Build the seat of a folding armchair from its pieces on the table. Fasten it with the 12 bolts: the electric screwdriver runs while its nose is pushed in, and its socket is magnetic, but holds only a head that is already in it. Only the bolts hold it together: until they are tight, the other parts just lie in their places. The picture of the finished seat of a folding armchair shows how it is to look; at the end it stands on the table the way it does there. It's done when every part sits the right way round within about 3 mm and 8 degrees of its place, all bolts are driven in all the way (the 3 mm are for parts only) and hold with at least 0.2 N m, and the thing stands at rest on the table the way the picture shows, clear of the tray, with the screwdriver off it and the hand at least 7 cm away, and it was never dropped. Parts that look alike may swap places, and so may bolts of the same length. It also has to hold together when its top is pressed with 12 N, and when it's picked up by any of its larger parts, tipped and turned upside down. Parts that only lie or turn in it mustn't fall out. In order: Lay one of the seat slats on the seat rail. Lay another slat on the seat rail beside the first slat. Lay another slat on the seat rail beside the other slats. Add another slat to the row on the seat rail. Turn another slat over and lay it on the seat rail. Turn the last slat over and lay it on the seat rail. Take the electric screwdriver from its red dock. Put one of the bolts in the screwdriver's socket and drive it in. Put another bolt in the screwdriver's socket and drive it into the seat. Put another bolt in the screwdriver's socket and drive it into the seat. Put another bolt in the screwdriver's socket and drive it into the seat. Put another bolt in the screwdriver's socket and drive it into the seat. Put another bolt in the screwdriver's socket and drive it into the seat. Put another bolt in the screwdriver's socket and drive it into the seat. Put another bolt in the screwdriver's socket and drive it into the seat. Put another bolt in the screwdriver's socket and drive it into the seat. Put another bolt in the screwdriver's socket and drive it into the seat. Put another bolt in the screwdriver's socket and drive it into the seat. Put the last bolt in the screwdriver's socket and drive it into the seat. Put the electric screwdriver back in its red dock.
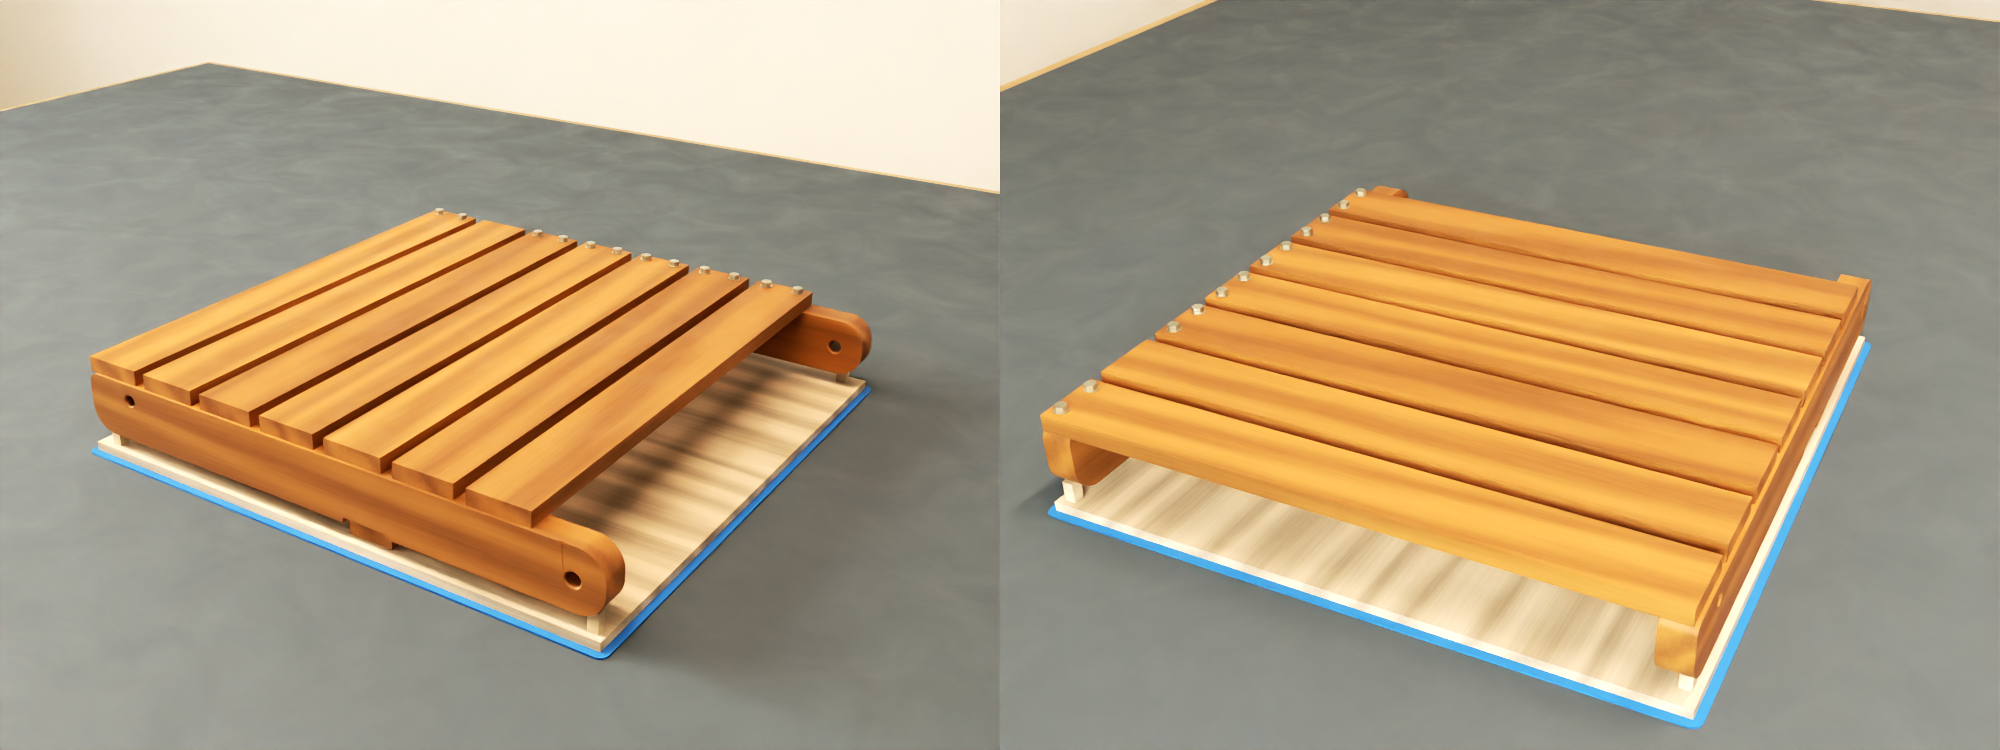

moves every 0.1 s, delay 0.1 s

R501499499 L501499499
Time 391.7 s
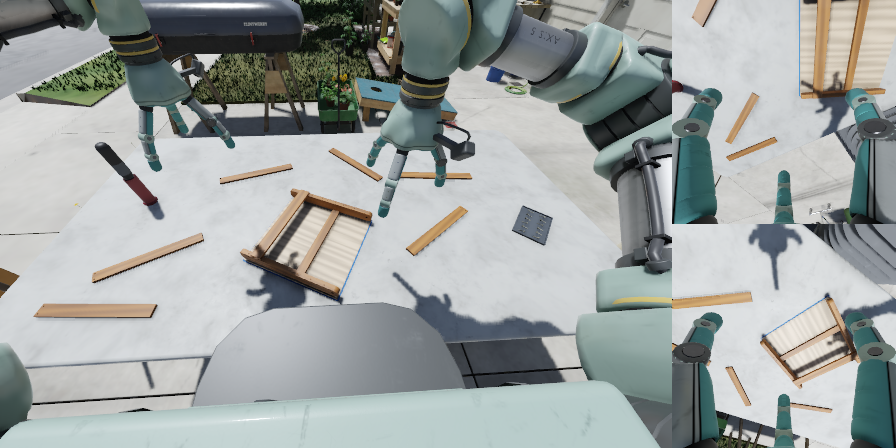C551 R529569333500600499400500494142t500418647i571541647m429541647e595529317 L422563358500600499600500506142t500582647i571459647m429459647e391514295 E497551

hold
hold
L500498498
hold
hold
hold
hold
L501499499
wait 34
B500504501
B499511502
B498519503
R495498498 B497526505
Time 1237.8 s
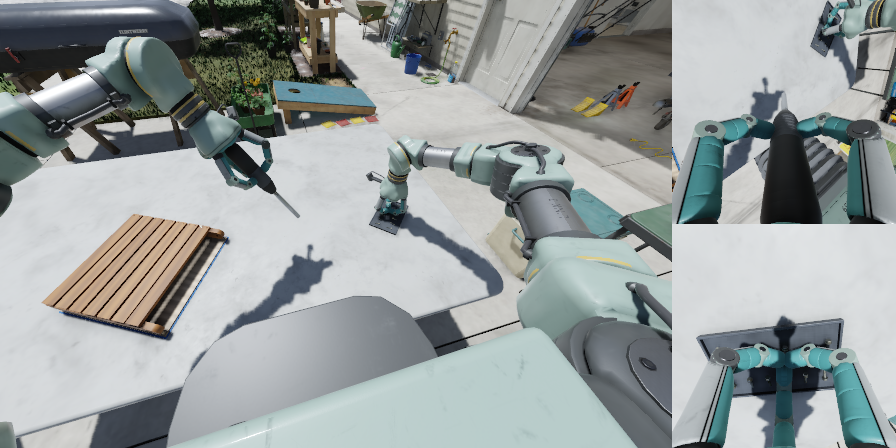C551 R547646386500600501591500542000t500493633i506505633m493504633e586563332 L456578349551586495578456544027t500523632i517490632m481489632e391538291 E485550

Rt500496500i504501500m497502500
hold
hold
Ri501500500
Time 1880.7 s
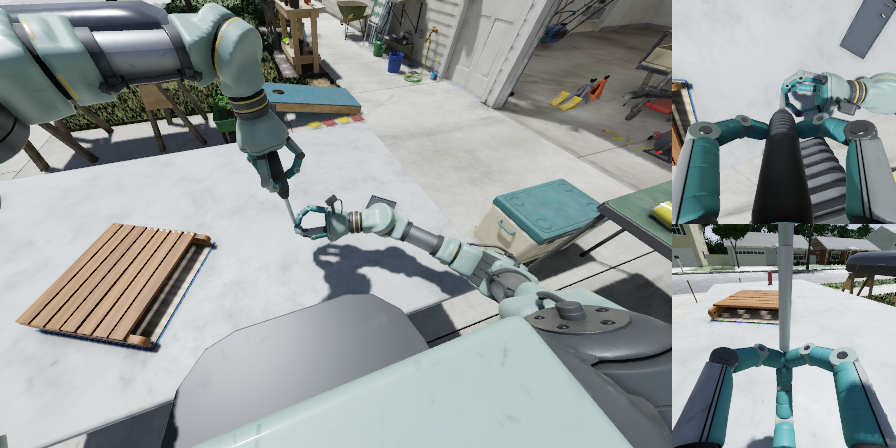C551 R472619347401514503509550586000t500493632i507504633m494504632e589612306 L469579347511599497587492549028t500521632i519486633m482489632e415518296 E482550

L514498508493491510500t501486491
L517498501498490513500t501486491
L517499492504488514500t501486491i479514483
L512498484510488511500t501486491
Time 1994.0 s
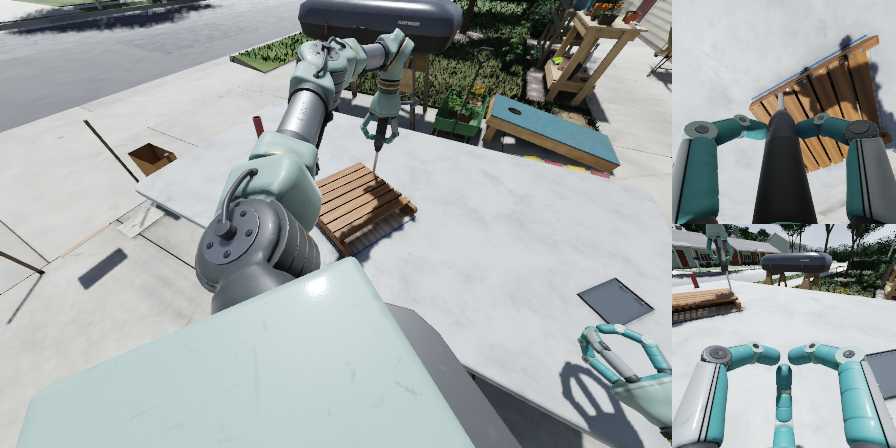C550 R630620282490513599586550502010t500487632i511507633m489507632e594611168 L535597424498600498560500420029t500522632i520485631m482489631e491536372 E564550

L496519501t500484490i479515484m521512485
hold
L495520501
hold
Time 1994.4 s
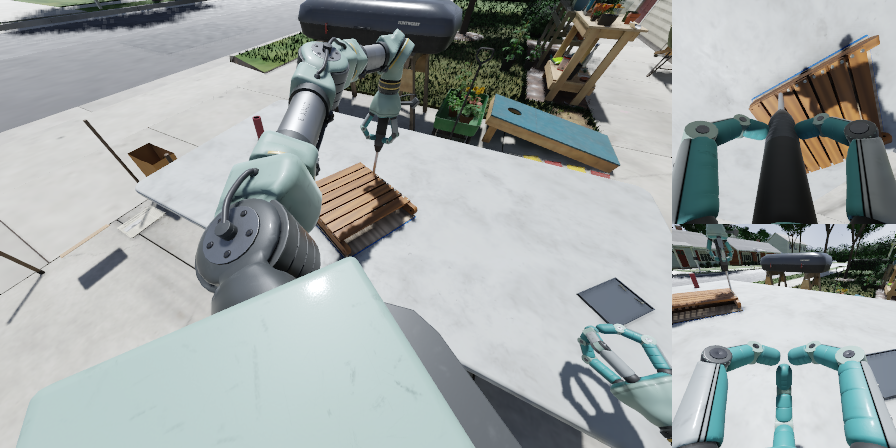C550 R630620283490513599586550502010t500487632i511507633m489507632e594611169 L535597424498600498560500420029t500521631i520485631m482489630e492537372 E564550

hold
hold
hold
hold
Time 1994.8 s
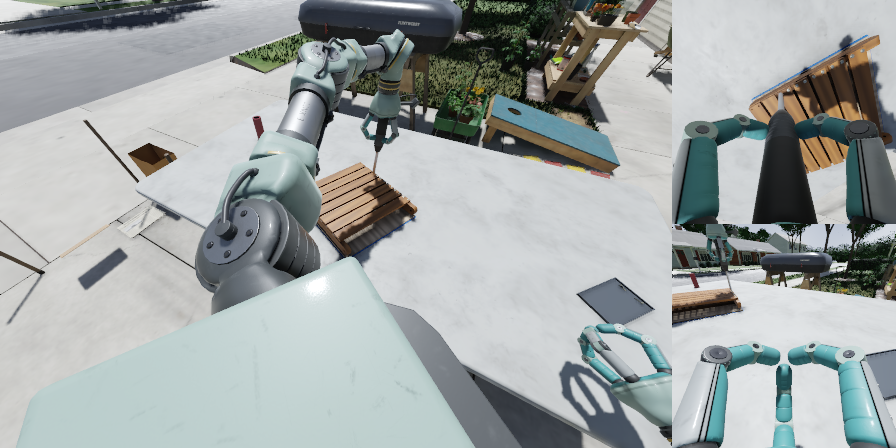C550 R630620283490513599586550502010t500487632i511507633m489507632e594611169 L535597425498600499560500420029t500521631i520485631m482489630e492537372 E564550

hold
hold
L496520501
hold
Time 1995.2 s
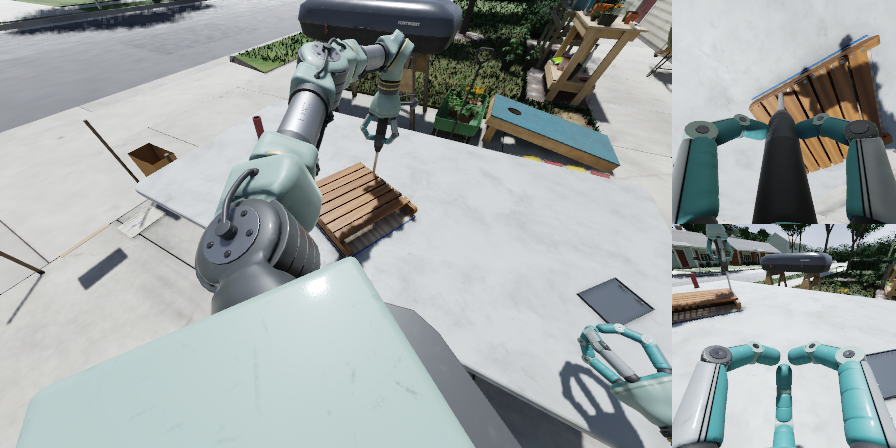C550 R630620283490513599586550502010t500487632i511507633m489507632e594611169 L535597424498600498560500420029t500521631i520485631m482489630e492537372 E564550

hold
hold
hold
hold
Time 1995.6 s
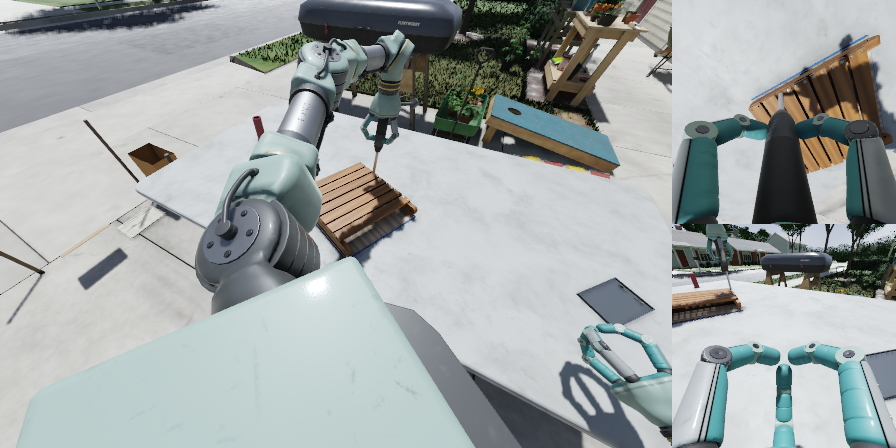C550 R630620283490513599586550502010t500487632i511507633m489507632e594611169 L535598425498600499560500420029t500521631i520485631m482489630e492537372 E564550

hold
hold
L495519501
L495520501
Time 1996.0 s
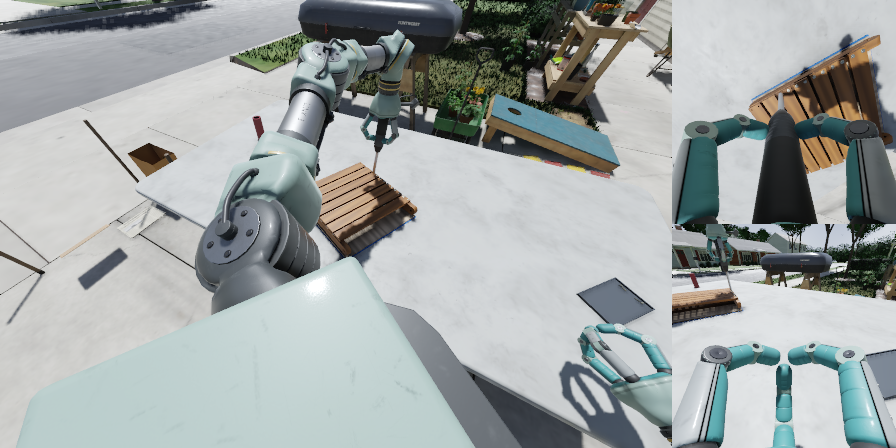C550 R630620283490513599586550502010t500487632i511507633m489507632e594611169 L535598424498600498560500420029t500521631i520485631m482489630e492537372 E564550

hold
hold
hold
hold
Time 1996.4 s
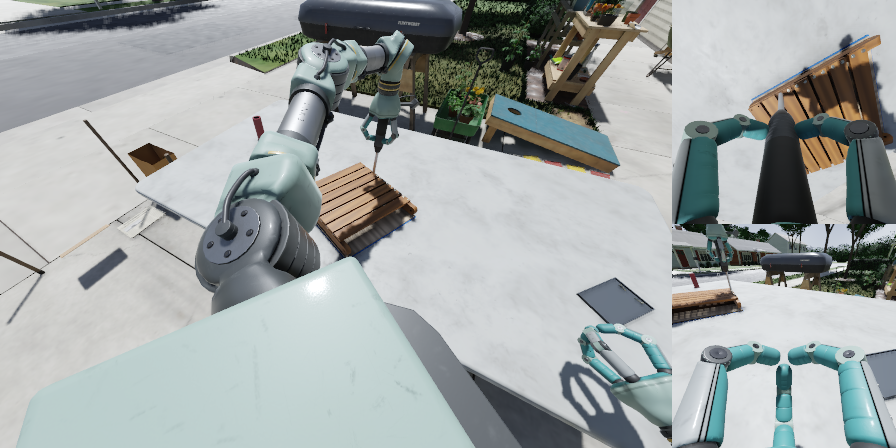C550 R630620283490513599586550502010t500487632i511507633m489507632e594611169 L535598425498600499560500420029t500521631i520485631m482489630e492537373 E564550

hold
hold
hold
hold
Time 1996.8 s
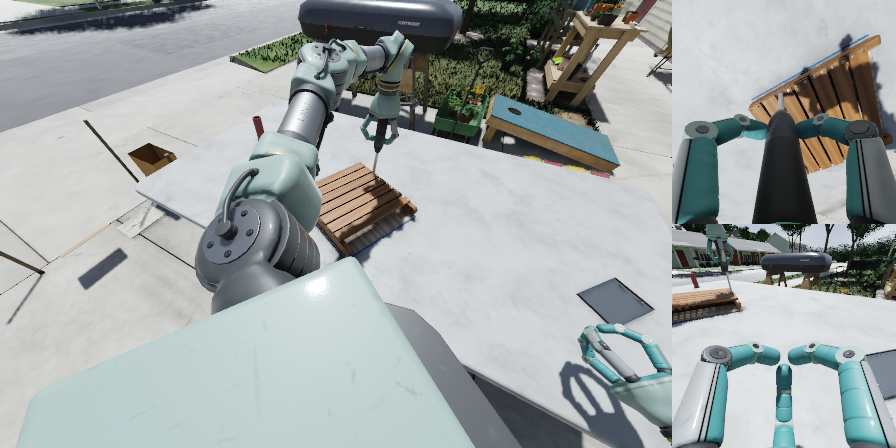C550 R630620283490513599586550502010t500487632i511507633m489507632e594611169 L535598424498600498560500420029t500521632i520485631m482489630e492537372 E564550

L496520501
hold
hold
hold
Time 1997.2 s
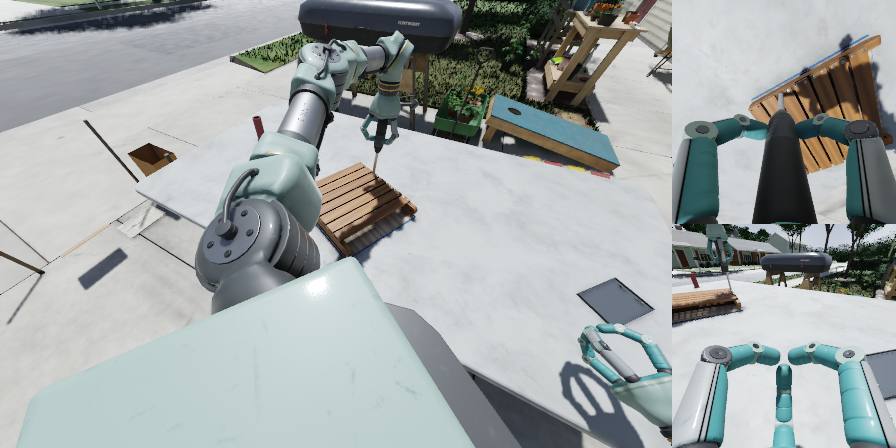C550 R630620283490513599586550502010t500487632i511507633m489507632e594611169 L535598425498600498560500420029t500521631i520485631m482489630e492537372 E564550

hold
hold
hold
L495520501
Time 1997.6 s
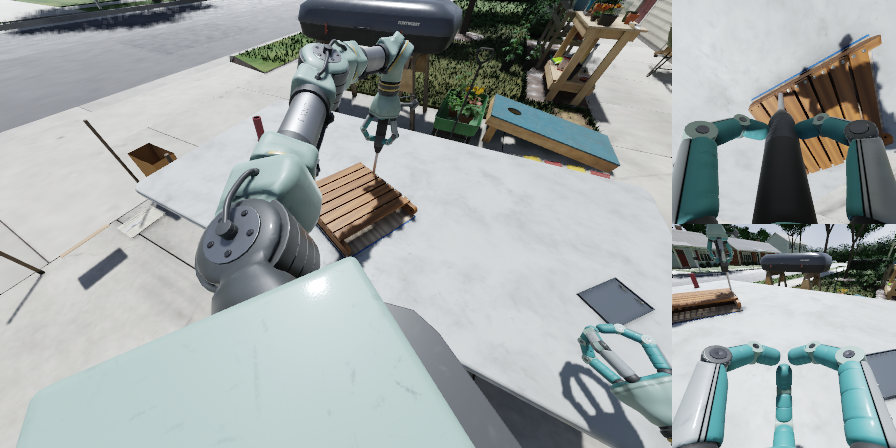C550 R630620283490513599586550502010t500487632i511507633m489507632e594611169 L535598425498600498560500420029t500521631i520485631m482489630e492537372 E564550

hold
hold
hold
hold
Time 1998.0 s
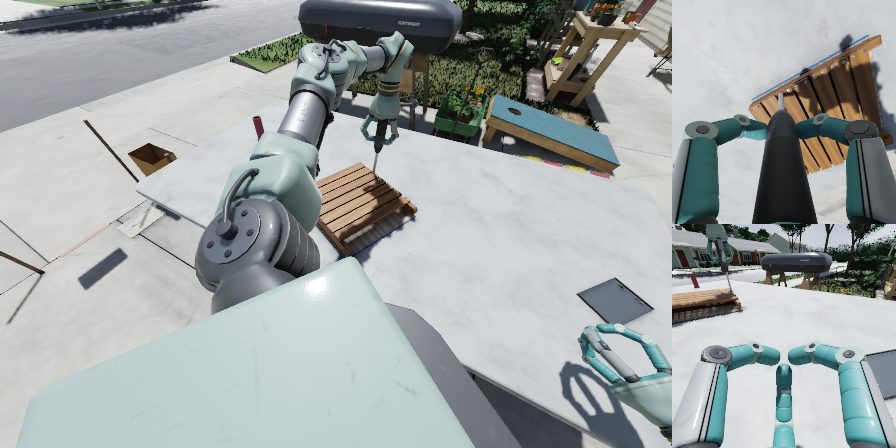C550 R630620283490513599586550502010t500487632i511507633m489507632e594611169 L535598425498600499560500420029t500521632i520485631m482490630e492537373 E564550

hold
hold
Le497519503
hold
